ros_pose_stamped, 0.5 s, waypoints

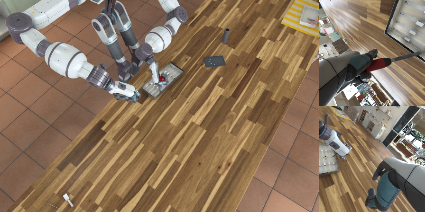R 558 -581 283, 0 0 -100, 86 51 0, 17, tips 25 32 133, 26 85 135, 9 55 93. L 650 -275 185, 85 43 -30, -28 86 42, 0, tips 84 -118 98, 31 -41 84, 7 -41 72. Base. Camera 1125 -1093 1469, -30 42 -86, 82 58 0
right_pose: {position: {x: 0.5583, y: -0.5813, z: 0.2835}, orientation: {x: 0.497, y: 0.868, z: 0.001, w: 0.002}}
right_gripper: {position: 0.0173}
right_thumb: {thumb_x: 0.0245, thumb_y: 0.0320, thumb_z: 0.1330}
right_index: {index_x: 0.0258, index_y: 0.0847, index_z: 0.1348}
right_middle: {middle_x: 0.0087, middle_y: 0.0547, middle_z: 0.0926}
left_pose: {position: {x: 0.6501, y: -0.2748, z: 0.1847}, orientation: {x: -0.003, y: 0.807, z: 0.265, w: 0.527}}
left_gripper: {position: 0.0000}
left_thumb: {thumb_x: 0.0841, thumb_y: -0.1177, thumb_z: 0.0977}
left_index: {index_x: 0.0313, index_y: -0.0410, index_z: 0.0840}
left_middle: {middle_x: 0.0073, middle_y: -0.0411, middle_z: 0.0719}
base: {forward: 0.0000, left: 0.0000, turn_left: 0.000}

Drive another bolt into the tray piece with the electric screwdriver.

right_pose: {position: {x: 0.5584, y: -0.5806, z: 0.2838}, orientation: {x: 0.497, y: 0.868, z: 0.001, w: 0.002}}
right_thumb: {thumb_x: 0.0245, thumb_y: 0.0318, thumb_z: 0.1330}
right_index: {index_x: 0.0258, index_y: 0.0848, index_z: 0.1349}
right_middle: {middle_x: 0.0088, middle_y: 0.0539, middle_z: 0.0929}
left_pose: {position: {x: 0.6795, y: -0.2344, z: 0.2186}, orientation: {x: 0.050, y: 0.839, z: 0.235, w: 0.489}}
left_thumb: {thumb_x: 0.0829, thumb_y: -0.1173, thumb_z: 0.0989}
left_index: {index_x: 0.0317, index_y: -0.0423, index_z: 0.0792}
left_middle: {middle_x: 0.0068, middle_y: -0.0470, middle_z: 0.0698}
base: {forward: -0.0005, left: 0.0000, turn_left: 0.000}
